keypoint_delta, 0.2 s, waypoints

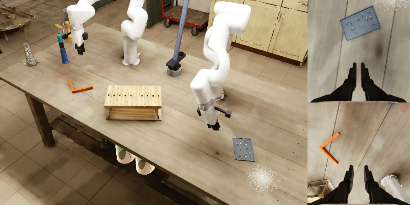R -460 926 1584, 0 100 0, 19 0 98, 24. L 313 1011 996, 42 91 -7, -43 13 -89, 10. Camera 1126, 0 65 76, 100 0 0

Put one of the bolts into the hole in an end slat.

R500500500 L530526481530484493524486496
